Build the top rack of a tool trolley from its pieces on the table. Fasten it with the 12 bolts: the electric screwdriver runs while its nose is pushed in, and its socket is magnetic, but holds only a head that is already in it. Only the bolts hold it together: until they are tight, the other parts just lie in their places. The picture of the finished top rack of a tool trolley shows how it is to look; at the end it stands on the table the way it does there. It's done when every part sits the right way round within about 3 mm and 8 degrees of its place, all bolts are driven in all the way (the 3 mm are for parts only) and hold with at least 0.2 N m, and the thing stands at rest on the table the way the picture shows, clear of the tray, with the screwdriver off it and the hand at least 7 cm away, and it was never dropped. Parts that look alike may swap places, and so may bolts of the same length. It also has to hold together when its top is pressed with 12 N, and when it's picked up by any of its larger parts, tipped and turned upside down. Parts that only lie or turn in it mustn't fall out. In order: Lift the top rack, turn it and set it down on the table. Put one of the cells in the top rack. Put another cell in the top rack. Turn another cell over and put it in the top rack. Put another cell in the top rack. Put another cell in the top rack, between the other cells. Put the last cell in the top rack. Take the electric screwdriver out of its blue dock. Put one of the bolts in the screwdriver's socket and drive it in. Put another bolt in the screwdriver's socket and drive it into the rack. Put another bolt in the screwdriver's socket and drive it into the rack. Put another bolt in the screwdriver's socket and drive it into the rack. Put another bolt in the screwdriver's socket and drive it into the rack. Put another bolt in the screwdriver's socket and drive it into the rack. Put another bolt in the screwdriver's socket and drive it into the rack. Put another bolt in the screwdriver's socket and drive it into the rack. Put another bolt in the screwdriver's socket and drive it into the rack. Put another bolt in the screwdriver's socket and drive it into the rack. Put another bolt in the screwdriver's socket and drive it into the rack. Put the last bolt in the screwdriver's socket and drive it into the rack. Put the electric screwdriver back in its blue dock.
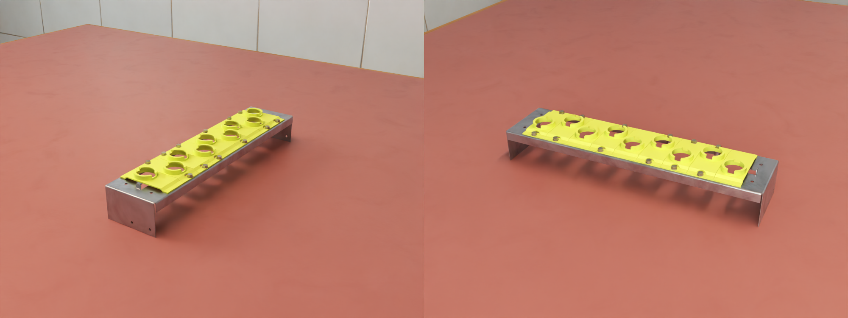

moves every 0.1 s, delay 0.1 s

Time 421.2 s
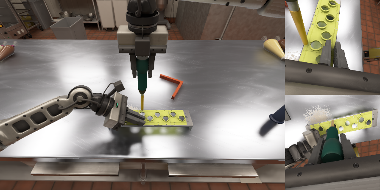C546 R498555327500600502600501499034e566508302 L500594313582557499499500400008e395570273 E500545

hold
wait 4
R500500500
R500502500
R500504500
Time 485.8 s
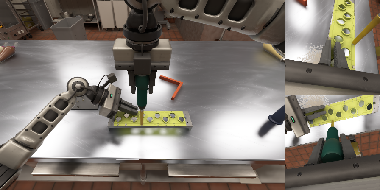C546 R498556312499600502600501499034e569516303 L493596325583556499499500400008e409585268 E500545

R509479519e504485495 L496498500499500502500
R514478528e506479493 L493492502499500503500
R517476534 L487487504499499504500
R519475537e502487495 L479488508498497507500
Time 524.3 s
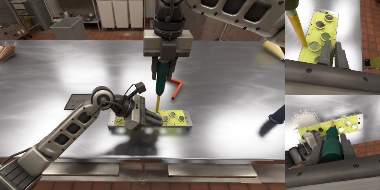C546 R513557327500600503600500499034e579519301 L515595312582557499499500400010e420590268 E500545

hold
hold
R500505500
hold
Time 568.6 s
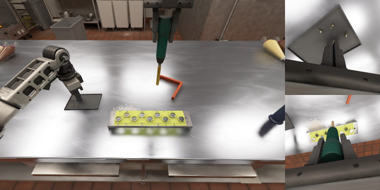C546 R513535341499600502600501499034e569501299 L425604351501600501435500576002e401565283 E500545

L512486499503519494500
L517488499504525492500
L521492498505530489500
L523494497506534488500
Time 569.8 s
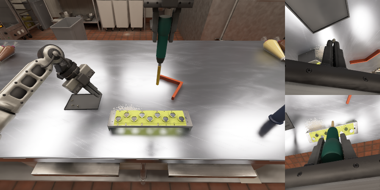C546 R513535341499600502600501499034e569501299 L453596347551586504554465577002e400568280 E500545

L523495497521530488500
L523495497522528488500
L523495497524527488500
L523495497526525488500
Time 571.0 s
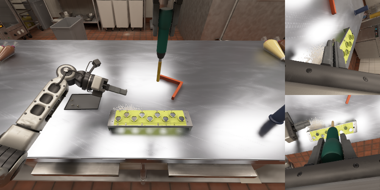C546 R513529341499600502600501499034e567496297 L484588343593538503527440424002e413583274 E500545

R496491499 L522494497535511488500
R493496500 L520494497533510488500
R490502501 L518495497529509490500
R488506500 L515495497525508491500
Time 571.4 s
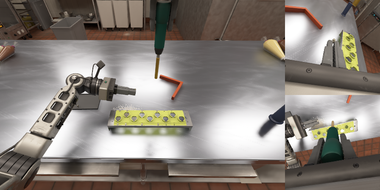C546 R510527341499600502600501499034e565495297 L492585341598521503508476403002e418587272 E500545

R488507500 L511496497518506494500
R487508500 L507498498511503497500
R486508500
R487508499 L500500500501501499500
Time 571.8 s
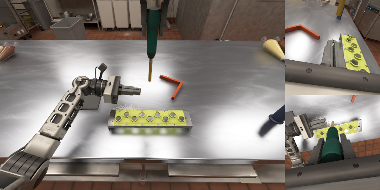C546 R504532341499600502600501499034e560497299 L497584340599513500500500400002e423589272 E500545

R487508499e491500501
R487508500
R488506499
R491505500
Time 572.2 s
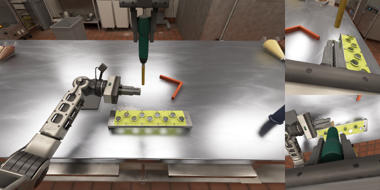C546 R499535341499600502600501499034e557498299 L497584340599512499499500400002e424589272 E500545

R494503500
R496501500
hold
hold
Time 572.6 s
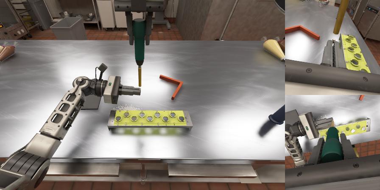C546 R496537341499600502600501499034e554499300 L497584340599512499499500400002e424589272 E500545

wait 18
R500500499
R500503499
R501505500
R501506501
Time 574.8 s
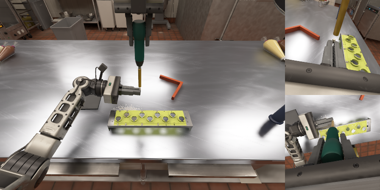C546 R496538341499600502600501499034e555499300 L497584340599512499499500400002e424589272 E500545

R500505500 L500499500
R500504499
R500504500
R500504500
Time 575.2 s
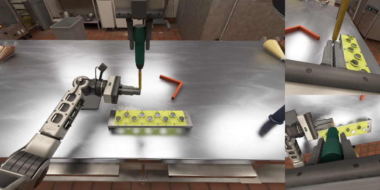C546 R496540341499600502600501499034e556500300 L497584340599512499499500400002e424589272 E500545

R500504500
R500505500
R500506500
R500506500
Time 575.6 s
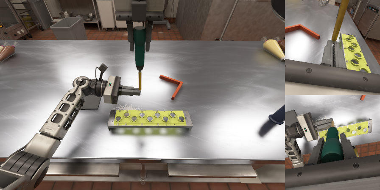C546 R496542341499600502600501499034e556501301 L497585340599513499499500400002e423589272 E500545

R500506500
hold
L501497500501500499507
hold
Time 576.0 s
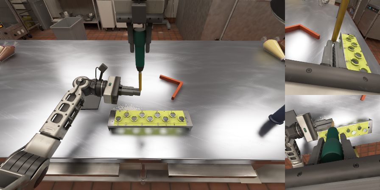C546 R496542341499600502600501499034e556501301 L496585340599513499499500400003e423589272 E500545

hold
R499501499
R499498499
R499498500
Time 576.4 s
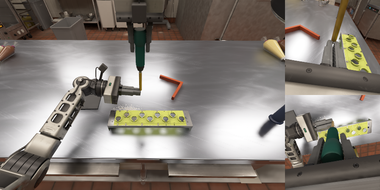C546 R497542341500600503600500499034e556501301 L497584340599513499499500400003e424589272 E500545

hold
hold
L500499499
hold
Re501516506 Le504501499
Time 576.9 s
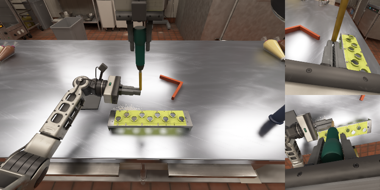C546 R497541341500600502600500499035e556501300 L497584340599513499499500400002e423589272 E500545

hold
R500502500
L500499500
hold
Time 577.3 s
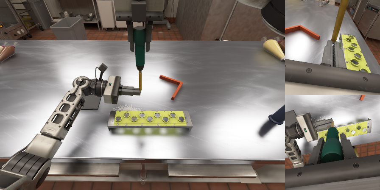C546 R497541341500600502600500499035e556505302 L497584340599513499499500400002e424589272 E500545

hold
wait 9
L500499500500500499514
L500499500500500499507
L500501500499500500497
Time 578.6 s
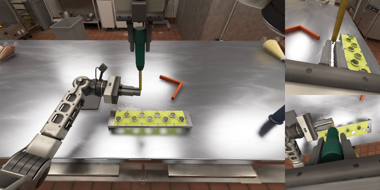C546 R496542341500600502600500499035e556505302 L497584340599512499499500400017e424589272 E500545

L500501500499500500497
L500501499500500500497
R500498500 L499501499
R500496500 L497501500
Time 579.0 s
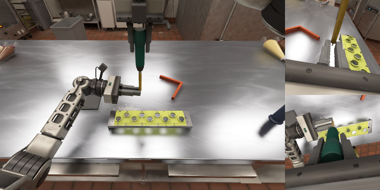C546 R496542341499600502600501499035e556505302 L497584340599512499499500400011e424589272 E500545

R500494500 L493501500
R501492499 L489501499
R502493497 L486501499
R504495494 L487499500
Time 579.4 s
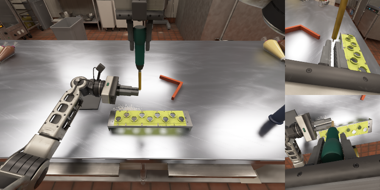C546 R497540341499600502600501499035e556504302 L493584340599512499499500400007e422589271 E500545

R510500488 L494500499500500502500
R516505481 L503501496500500504500
R523509473 L513502492500500507500
R527510466 L522504488500500510500
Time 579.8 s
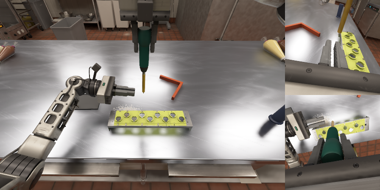C546 R502541334499600503600501499035e567505301 L492585339599516499499500400007e421589271 E500545

R529512464 L529505484500500513500
R529513464 L533506482500500516500
R526513468 L534506482500500517500e508498508
R521513474 L534506482500500516500
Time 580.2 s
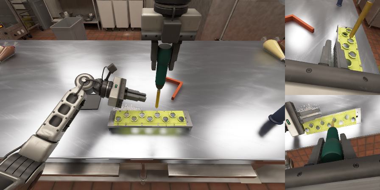C546 R514547319499600503600501499035e584509296 L505587332593537499499500400007e422588272 E500545

R514512482 L532506484500500514500
R508510489 L528507487500500512500
R503507495 L521509491500500508500
R501504499 L514510495500500505500
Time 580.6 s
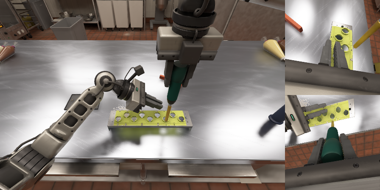C546 R520552311499600502600501499035e589511294 L519590325583555499499500400007e428587277 E500545

R500502500 L509509497
L505508499
L502506500
L500503500
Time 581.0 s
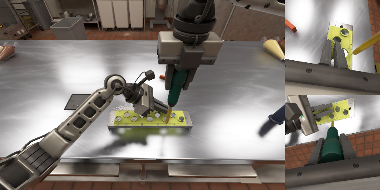C546 R520553311499600502600501499035e590512294 L522593324582558499499500400007e429587277 E500545

hold
L500501500
hold
hold
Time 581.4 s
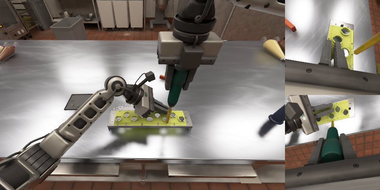C546 R520553311499600502600501499035e590512294 L522595324582557499499500400007e429588276 E500545

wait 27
R500500500
R500502500
R500504499
R500503499
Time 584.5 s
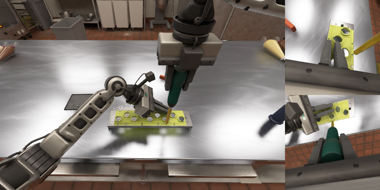C546 R520554311499600502600501499035e590512294 L522595324582557499499500400007e429588276 E500545

R500502500
R500502501
hold
R500501500
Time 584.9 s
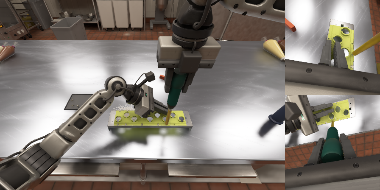C546 R520556311499600502600501499035e590513295 L522595324582557499499500400007e429588276 E500545

hold
hold
R500499501
hold
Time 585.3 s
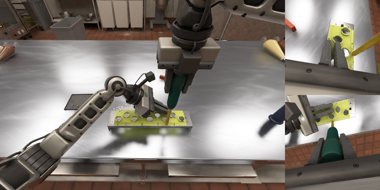C546 R520556311499600502600501499035e590513295 L522594324582557499499500400007e429588276 E500545

hold
hold
Re498516505
hold
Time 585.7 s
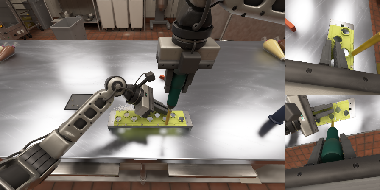C546 R520556312499600502600501499035e589516295 L522594324582557499499500400007e429587276 E500545

hold
hold
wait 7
L500501500
L500502500
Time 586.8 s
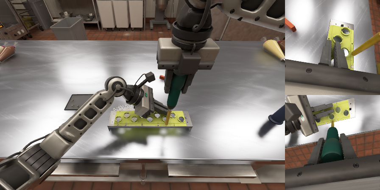C546 R520556312499600502600501499035e589517296 L522595324582557499499500400007e429588276 E500545

L500503499
L500503499
hold
hold
hold
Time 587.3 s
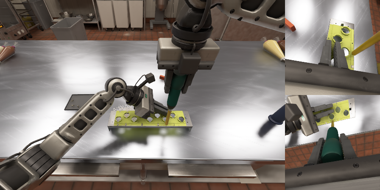C546 R520556312499600502600501499035e589518296 L522596324582557499499500400007e429588276 E500545

hold
Le494497504
R500500500
R500502500
R500503500
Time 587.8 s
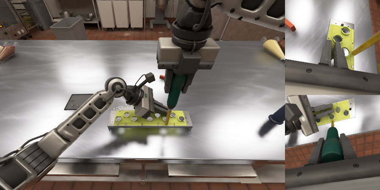C546 R520556312499600502600501499035e589517296 L522595324582557499499500400007e428587277 E500545

R500504500
R500505500
hold
hold
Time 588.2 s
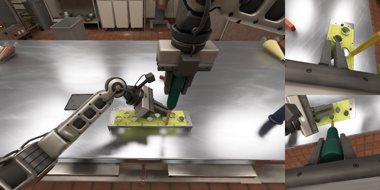C546 R520557312499600503600501499035e589518296 L522595324582557499499500400007e428587277 E500545

R500504500
hold
hold
hold
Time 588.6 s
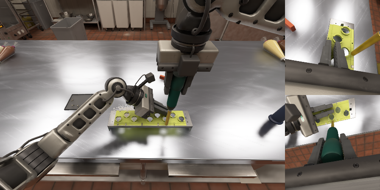C546 R520558312499600503600501499035e589518296 L522595324582557499499500400008e428587277 E500545

R500504500
hold
hold
hold
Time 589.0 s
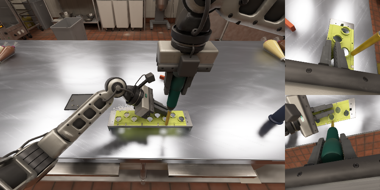C546 R520558312500600503600501499035e589518296 L522595324582557499499500400007e428587277 E500545

R500504500
hold
hold
R500504500
